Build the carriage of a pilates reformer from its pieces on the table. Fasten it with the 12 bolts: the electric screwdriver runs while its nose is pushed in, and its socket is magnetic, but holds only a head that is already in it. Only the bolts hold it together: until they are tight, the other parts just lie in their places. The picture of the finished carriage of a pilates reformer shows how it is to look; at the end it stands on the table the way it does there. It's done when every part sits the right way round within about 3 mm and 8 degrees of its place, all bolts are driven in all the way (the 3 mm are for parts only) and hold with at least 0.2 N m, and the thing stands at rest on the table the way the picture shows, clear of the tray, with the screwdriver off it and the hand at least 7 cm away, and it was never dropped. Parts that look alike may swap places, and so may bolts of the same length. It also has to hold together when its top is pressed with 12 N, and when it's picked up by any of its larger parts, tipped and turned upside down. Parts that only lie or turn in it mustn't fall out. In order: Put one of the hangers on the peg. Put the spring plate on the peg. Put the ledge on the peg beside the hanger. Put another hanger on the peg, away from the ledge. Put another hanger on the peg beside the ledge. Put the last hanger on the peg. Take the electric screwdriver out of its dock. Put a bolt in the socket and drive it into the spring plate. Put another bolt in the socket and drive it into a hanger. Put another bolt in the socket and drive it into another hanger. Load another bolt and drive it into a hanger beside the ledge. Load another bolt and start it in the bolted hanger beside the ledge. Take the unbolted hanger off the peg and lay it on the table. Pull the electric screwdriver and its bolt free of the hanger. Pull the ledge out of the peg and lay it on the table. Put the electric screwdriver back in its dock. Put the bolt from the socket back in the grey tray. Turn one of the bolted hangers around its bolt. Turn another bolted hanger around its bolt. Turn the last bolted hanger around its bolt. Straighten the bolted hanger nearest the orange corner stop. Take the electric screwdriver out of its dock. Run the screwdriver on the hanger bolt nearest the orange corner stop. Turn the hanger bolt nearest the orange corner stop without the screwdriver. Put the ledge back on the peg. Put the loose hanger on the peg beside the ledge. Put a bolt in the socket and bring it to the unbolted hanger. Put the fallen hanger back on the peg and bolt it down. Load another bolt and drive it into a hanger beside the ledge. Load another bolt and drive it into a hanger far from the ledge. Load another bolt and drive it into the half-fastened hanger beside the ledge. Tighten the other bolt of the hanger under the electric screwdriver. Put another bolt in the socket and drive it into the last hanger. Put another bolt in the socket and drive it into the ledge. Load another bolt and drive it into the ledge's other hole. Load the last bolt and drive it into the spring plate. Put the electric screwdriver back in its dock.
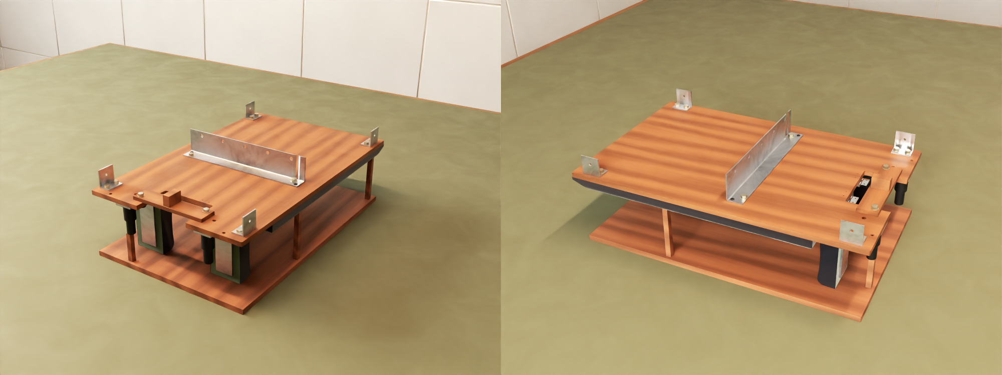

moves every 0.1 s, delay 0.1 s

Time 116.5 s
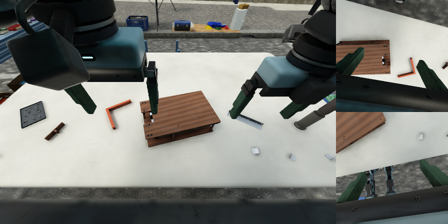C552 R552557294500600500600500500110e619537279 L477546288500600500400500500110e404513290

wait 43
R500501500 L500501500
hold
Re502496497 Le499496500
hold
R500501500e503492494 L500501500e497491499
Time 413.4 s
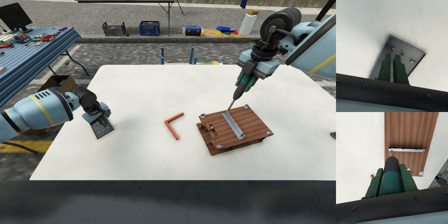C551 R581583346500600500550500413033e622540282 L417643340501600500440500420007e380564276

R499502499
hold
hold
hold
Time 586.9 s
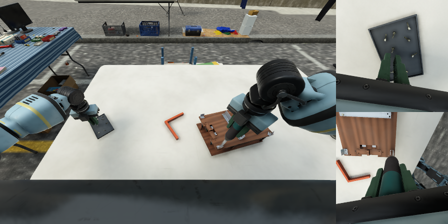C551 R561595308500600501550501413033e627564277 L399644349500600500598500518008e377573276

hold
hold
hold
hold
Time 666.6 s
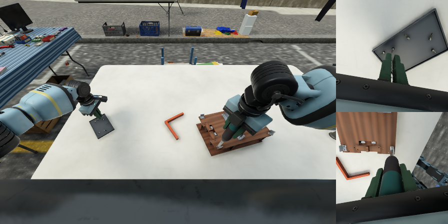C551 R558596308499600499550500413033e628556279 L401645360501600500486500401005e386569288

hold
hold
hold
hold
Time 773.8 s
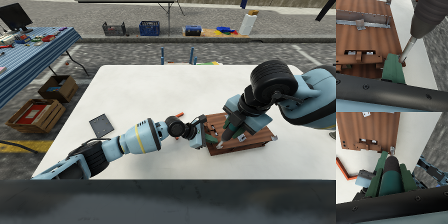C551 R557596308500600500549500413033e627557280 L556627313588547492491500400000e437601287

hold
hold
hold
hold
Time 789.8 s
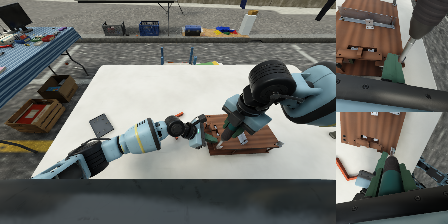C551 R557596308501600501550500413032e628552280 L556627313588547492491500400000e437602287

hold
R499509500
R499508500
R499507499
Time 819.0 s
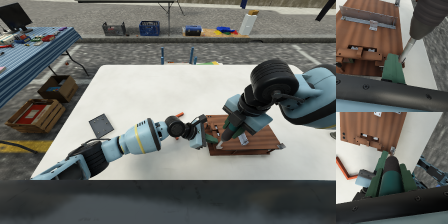C551 R559594301500600500550500413033e629556273 L558626306588547492491500400000e439601280

hold
hold
hold
hold
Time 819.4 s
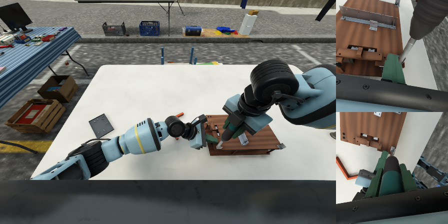C551 R559594301500600500550500413033e629556273 L558626306588547492491500400000e439601280

L500501500
L500503500
L501504500
L500504500
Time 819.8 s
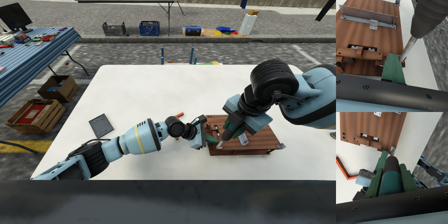C551 R559594301500600500550500413033e629556273 L558627306588547492491500400000e439601280

R500498500 L500504500
R499496500 L500503500e500497499
R499495500 L500502499
R500494500
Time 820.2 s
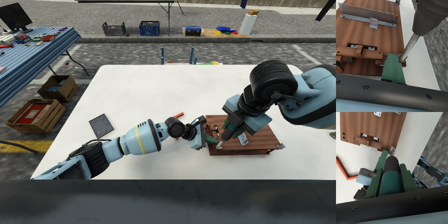C551 R557595308499600500550500413033e627556280 L556629313588546492491500400000e437601286

R500493500 L500504499
R500492500
R500492500 L499504500
hold
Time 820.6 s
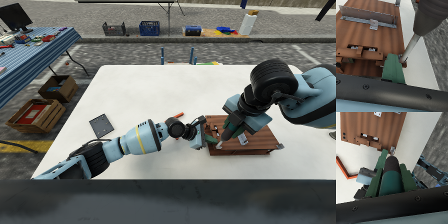C551 R557595308499600500550500413033e627556280 L557629313589546492491500400000e437602286

hold
R500494501
hold
hold
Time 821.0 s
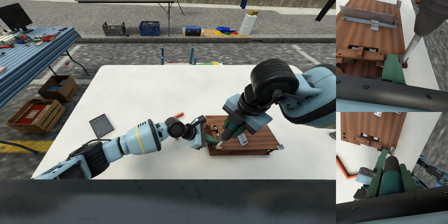C551 R557595308498600499550500413033e627556280 L557629313589545492491500400000e437602286

hold
hold
hold
hold
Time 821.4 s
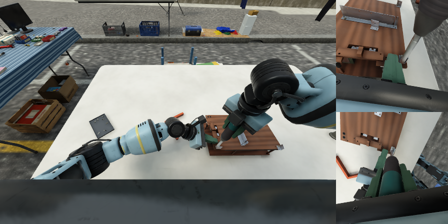C551 R557595308499600499550500413033e627556280 L557629313589545492491500400000e437602286

hold
hold
hold
hold
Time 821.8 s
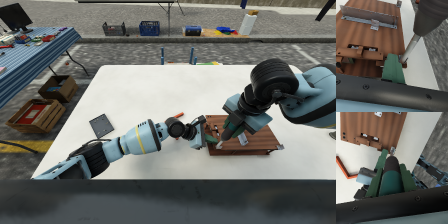C551 R557595308499600500550500413033e627556280 L557628313589545492491500400000e437602286

hold
R500495500
R500497500 L499505499
R500499500 L499503499
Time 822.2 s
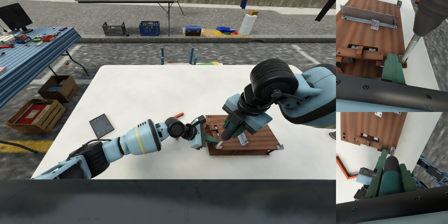C551 R557595308499600500550501413033e627556280 L556629313589545492491500400000e437602286

R500499500 L499501499
R500500500 L499499500
R500501500 L500496500
R501501500 L500494500
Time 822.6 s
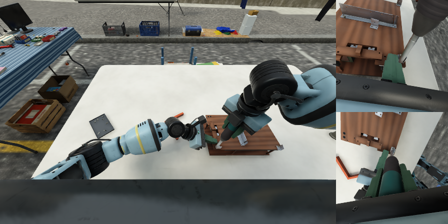C551 R556596308500600500550500413033e627556280 L556628313588547492491500400000e437602287

hold
R501500500
hold
hold
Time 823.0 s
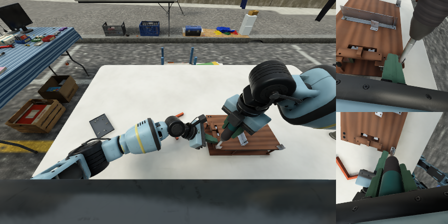C551 R557596308500600500550500413033e627557280 L556627313588547492491500400000e437601287

hold
hold
hold
hold
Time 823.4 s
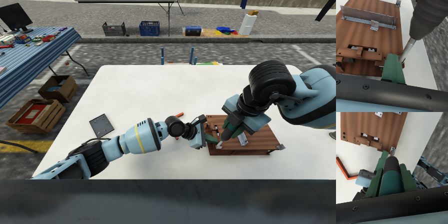C551 R557596308500600500550500413033e627557280 L556627313588547492491500400000e437601287

hold
hold
hold
hold
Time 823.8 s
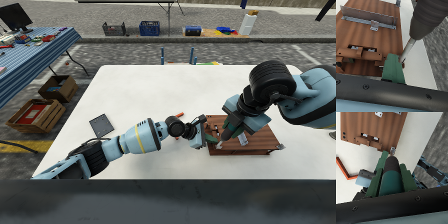C551 R557596308500600500550500413033e627557280 L556627313588547492491500400000e437601287

hold
hold
hold
hold
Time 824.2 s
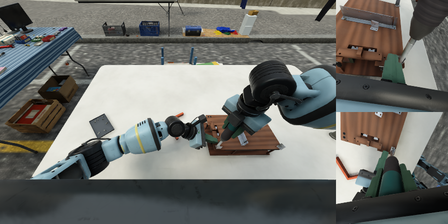C551 R557596308500600500550500413033e627557280 L556627313588547492491500400000e437601287

hold
hold
hold
hold
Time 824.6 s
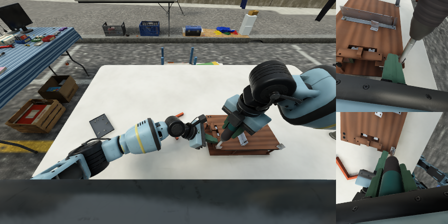C551 R557596308500600500550500413033e627557280 L556627313588547492491500400000e437601287

hold
hold
hold
hold
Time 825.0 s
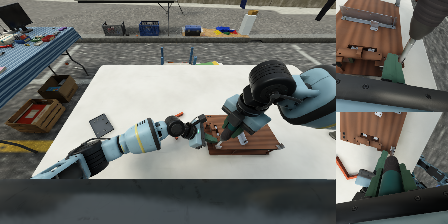C551 R557596308500600500550500413033e627557280 L556627313588547492491500400000e437601287

hold
hold
hold
hold
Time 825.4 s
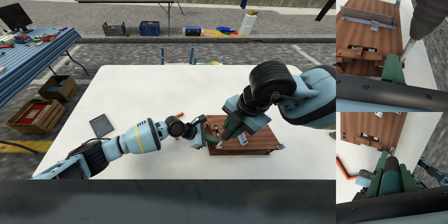C551 R557596308500600500550500413033e627557280 L556627313588547492491500400000e437601287

hold
hold
hold
hold
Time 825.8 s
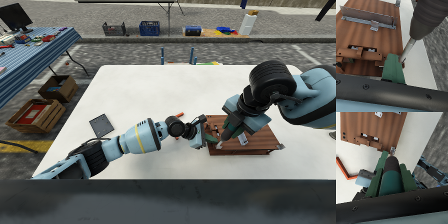C551 R557596308500600500550500413033e627556280 L556627313588547492491500400000e437601287

hold
hold
hold
hold
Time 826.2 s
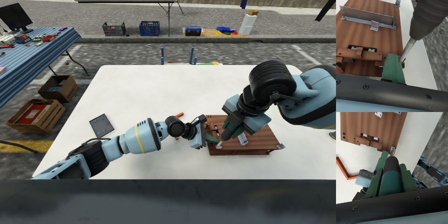C551 R557596308500600500550500413033e627556280 L556627313588547492491500400000e437601287

hold
hold
hold
hold
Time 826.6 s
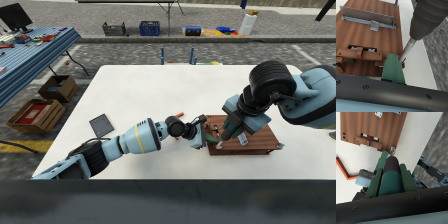C551 R557596308500600500550500413033e627557280 L556627313588547492491500400000e437601287

hold
hold
R500500500
hold
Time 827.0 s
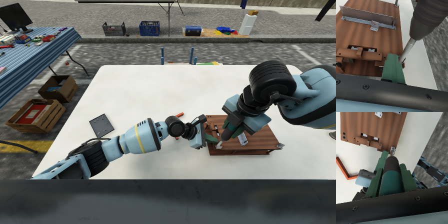C551 R557596308500600500550500413033e627557280 L556627313588547492491500400000e437601287

hold
hold
hold
hold
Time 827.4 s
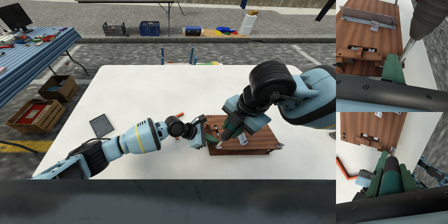C551 R557596308500600500550500413033e627557280 L556627313588547492491500400000e437601287

hold
hold
hold
hold
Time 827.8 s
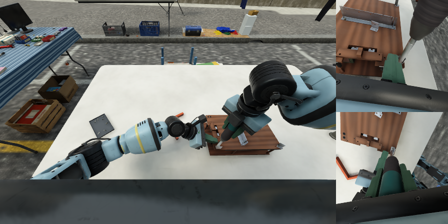C551 R557596308500600500550500413033e627557280 L556627313588547492491500400000e437601287

R499505500
R499509499
hold
hold
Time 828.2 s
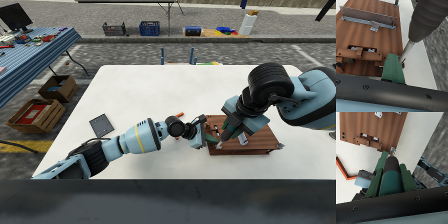C551 R557597308500600501551501414033e627557280 L556627313588547492491500400000e437601287

R499505499
hold
hold
hold
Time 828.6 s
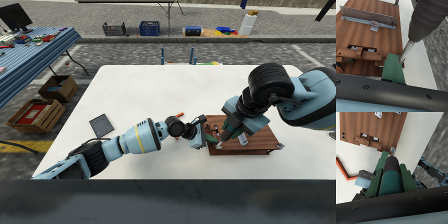C551 R557597308500600501550500413033e627557280 L556627313588547492491500400000e437601287

R499504499
R499504499
hold
hold
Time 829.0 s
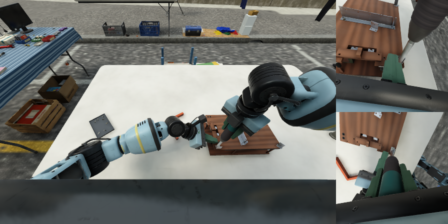C551 R557597308500600501550501413033e627557280 L556627313588547492491500400000e437601287

hold
hold
Re497516499
hold
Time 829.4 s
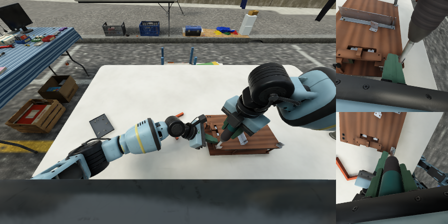C551 R557597308500600501550500413033e626559280 L556627313588547492491500400000e437601287

hold
hold
hold
hold
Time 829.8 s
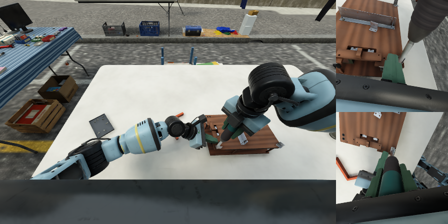C551 R557597308500600501550500413033e626560280 L556627313588547492491500400000e437601287

hold
hold
hold
hold
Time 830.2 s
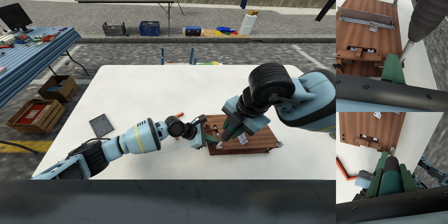C551 R557597308500600501550500413033e626560280 L556627313588547492491500400000e437601287

hold
hold
hold
hold
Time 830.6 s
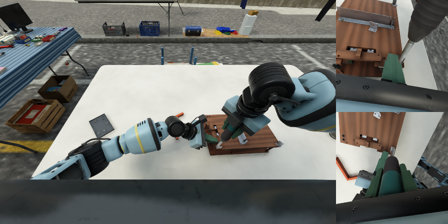C551 R557597308500600501550501413033e626560280 L556627313588547492491500400000e437601287

R499499499
R499494499e501492501
R499495499
hold
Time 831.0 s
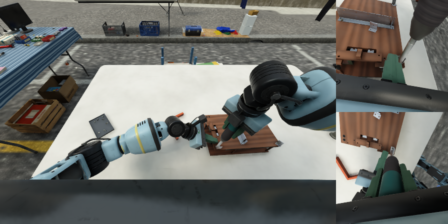C551 R557595307500600500550500413033e626559280 L556627313588547492491500400000e437601287

hold
hold
hold
R500498500501500500500
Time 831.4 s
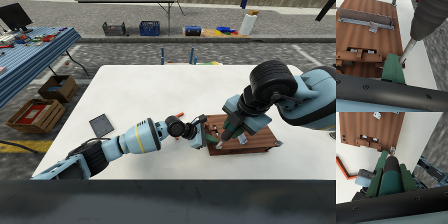C551 R557595307500600500550500413033e626559280 L556627313588547492491500400000e437601287

hold
hold
hold
hold
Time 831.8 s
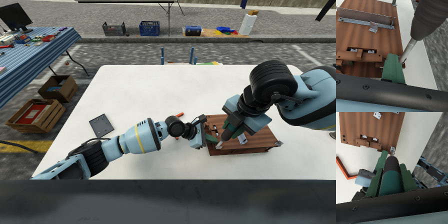C551 R557595307500600500550500413033e626559280 L556627313588547492491500400000e437601287

hold
hold
hold
hold
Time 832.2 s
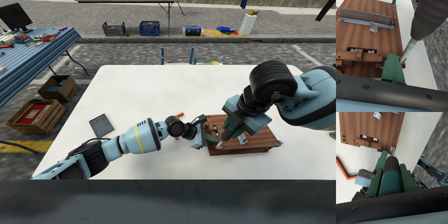C551 R557595307500600500550500413033e626559280 L556627313588547492491500400000e437601287

hold
hold
hold
hold
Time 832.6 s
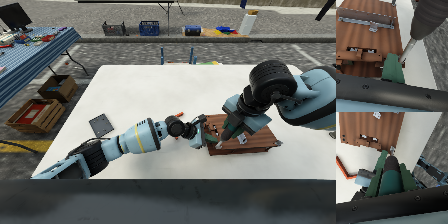C551 R557595307500600500550500413033e626559280 L556627313588547492491500400000e437601287

hold
hold
hold
hold
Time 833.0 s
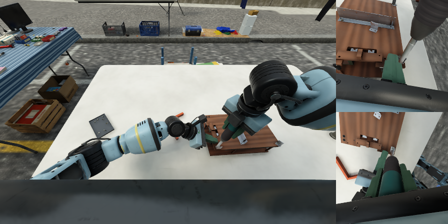C551 R557595307500600500550500413033e626559280 L556627313588547492491500400000e437601287

hold
hold
hold
hold
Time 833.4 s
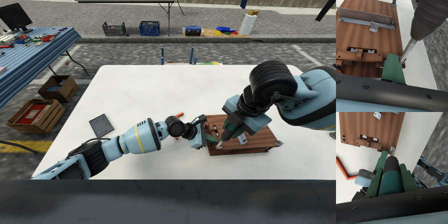C551 R557595307500600500550500413033e626559280 L556627313588547492491500400000e437601287

hold
hold
hold
hold
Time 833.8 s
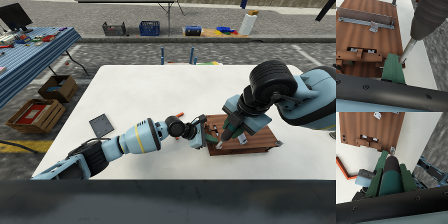C551 R557595307500600500550500413033e626559280 L556627313588547492491500400000e437601287

hold
hold
hold
hold
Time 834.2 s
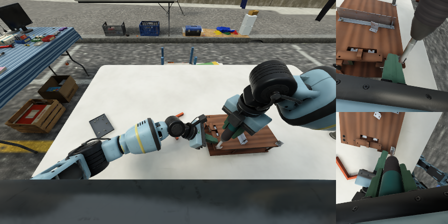C551 R557595307500600500550500413033e626559280 L556627313588547492491500400000e437601287

hold
hold
hold
hold
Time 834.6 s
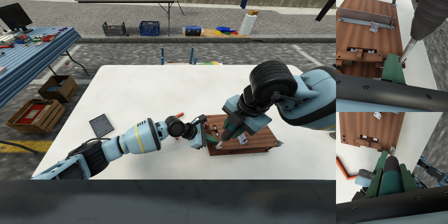C551 R557595307500600500550500413033e626559280 L556627313588547492491500400000e437601287

hold
hold
hold
hold
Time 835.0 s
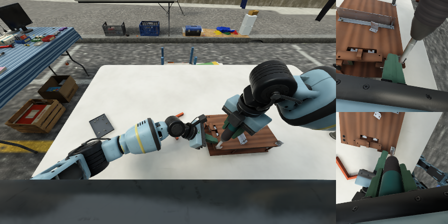C551 R557595307500600500550500413033e626559280 L556627313588547492491500400000e437601287

hold
hold
hold
hold
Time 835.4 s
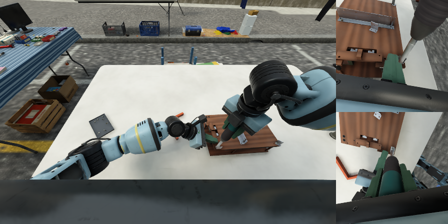C551 R557595307500600500550500413033e626559280 L556627313588547492491500400000e437601287

hold
hold
hold
hold
